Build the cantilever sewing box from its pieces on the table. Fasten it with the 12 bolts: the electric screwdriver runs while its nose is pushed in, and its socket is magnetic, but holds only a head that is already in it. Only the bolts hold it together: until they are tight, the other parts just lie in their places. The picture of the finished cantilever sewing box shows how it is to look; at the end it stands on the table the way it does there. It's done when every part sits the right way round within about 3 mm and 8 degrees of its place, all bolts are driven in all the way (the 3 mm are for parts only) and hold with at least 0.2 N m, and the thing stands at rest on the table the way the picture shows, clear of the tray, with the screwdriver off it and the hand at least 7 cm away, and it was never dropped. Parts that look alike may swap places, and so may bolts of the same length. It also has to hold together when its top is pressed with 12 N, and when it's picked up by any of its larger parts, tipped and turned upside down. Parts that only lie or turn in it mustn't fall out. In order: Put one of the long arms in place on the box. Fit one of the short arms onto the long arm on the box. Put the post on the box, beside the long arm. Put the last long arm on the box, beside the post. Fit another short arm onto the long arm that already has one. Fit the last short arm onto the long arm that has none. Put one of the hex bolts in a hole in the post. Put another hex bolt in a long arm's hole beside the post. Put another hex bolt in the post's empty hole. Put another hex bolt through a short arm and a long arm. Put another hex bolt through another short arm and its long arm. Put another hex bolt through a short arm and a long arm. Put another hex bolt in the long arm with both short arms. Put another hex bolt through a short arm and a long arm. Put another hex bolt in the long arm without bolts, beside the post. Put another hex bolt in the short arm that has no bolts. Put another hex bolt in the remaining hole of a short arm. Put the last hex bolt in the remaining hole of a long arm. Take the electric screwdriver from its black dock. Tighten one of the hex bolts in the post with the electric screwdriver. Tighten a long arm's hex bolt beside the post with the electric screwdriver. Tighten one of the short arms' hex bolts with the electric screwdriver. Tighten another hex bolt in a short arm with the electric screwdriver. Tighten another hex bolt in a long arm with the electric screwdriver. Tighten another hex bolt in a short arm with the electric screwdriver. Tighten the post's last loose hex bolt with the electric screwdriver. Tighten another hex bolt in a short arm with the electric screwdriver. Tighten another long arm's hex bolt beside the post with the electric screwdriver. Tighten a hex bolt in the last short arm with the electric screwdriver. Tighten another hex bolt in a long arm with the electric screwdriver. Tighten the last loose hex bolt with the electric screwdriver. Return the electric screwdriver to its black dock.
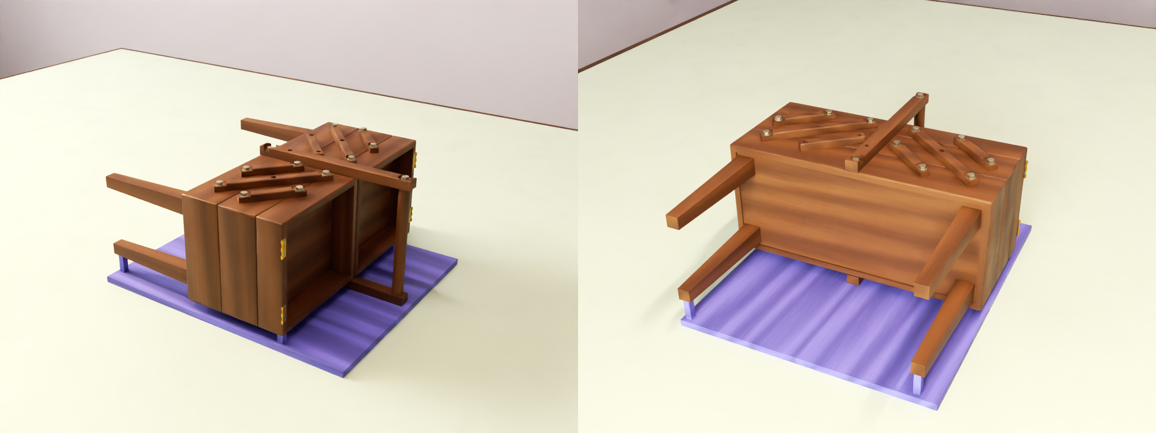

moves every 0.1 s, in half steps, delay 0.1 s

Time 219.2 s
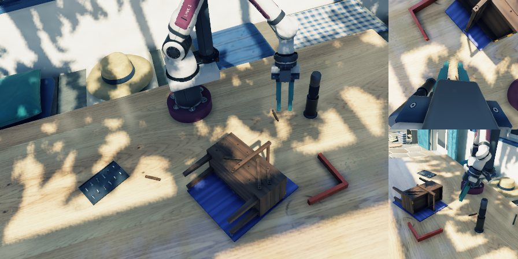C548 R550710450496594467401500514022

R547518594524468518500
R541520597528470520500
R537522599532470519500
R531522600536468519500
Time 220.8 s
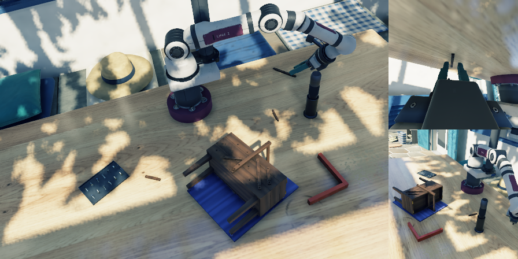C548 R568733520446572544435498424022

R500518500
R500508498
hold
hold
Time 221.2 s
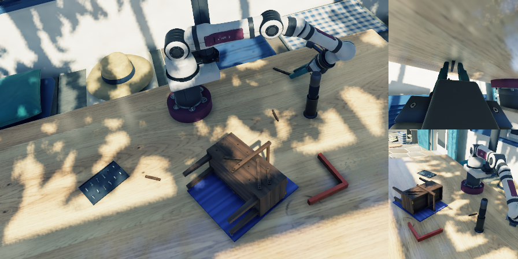C548 R569737520446571545435499424022

hold
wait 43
R500502500
R500502502
R500502502500500500478
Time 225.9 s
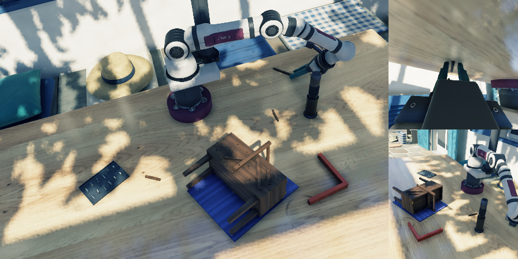C548 R569737520446571545435499424022

hold
hold
hold
hold
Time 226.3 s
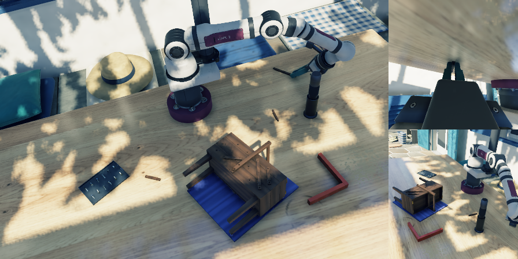C548 R569738520446571545435499424007

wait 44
R500494500
R496478498
R490462497500502498500
R483450489500504498500
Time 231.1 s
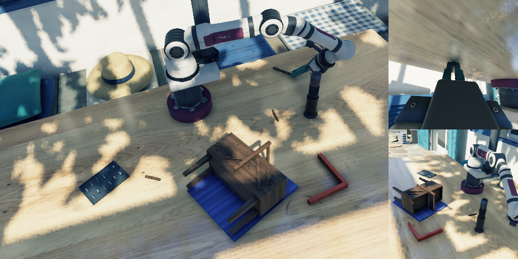C548 R568736520446571545435499424007

R476442482500508496500
R471438470499514494500
R470436460499520494500
R469436447499530494500
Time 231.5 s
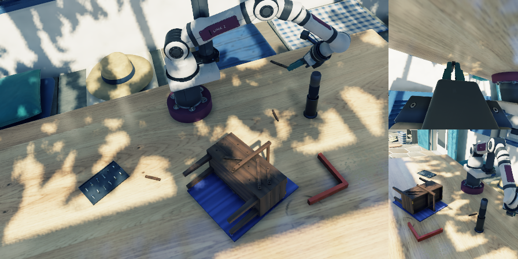C548 R564724516453574549430502429007

R468440435498538496500
R470444428498546498500
R469448424498552500500
R465452419498556504500
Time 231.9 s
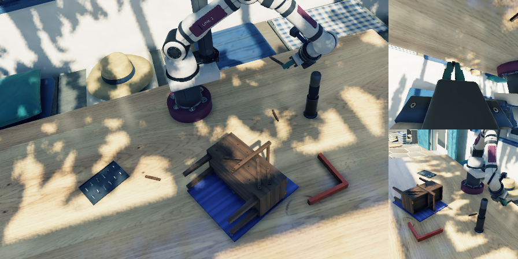C548 R558711503472576559413506451007

R462456417501560508500
R458462417503562514500
R453466418507564515500
R450472416512566519500
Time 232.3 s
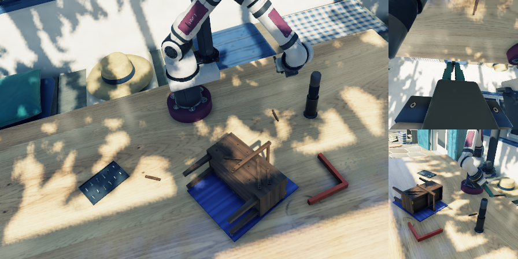C548 R550702485497575566400502493007

R449478418514566521500
R443482423518566522500
R437484425522564524500
R434488432526564526500
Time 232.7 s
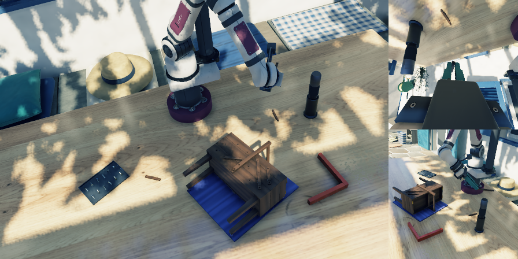C548 R539697467522569569410487541007

R430492436530562525500
R426492436536560525500
R424494438540558525500
R422498441544556524500
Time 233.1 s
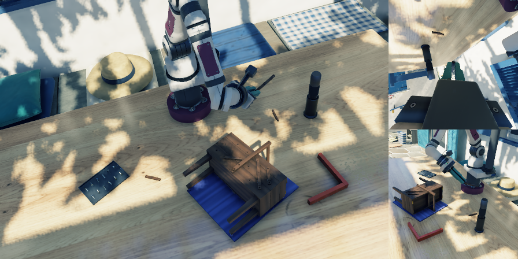C548 R524694452543558569441460570007

R419502443548554522500
R417504447552550517500
R417508451556548515500
R419516451561544513500
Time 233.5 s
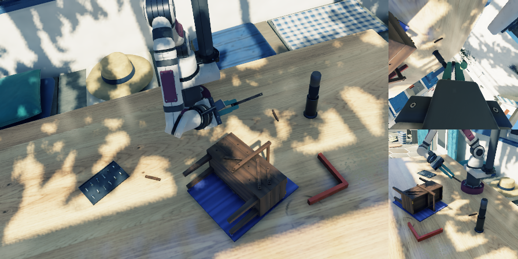C548 R507695440563542565478429567007

R421524449565540508500
R425532446567536504500
R435536444562528502500
R454540440553520503500
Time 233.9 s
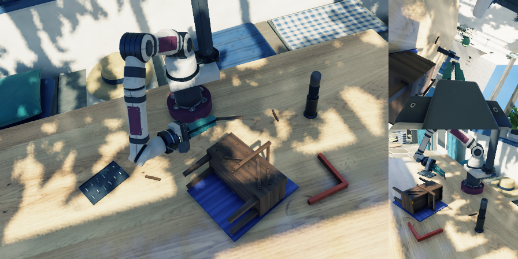C548 R488700428582514556499403525007

R471540442538512503500
R486532455522508502500
R497524470510506501500
R501518486
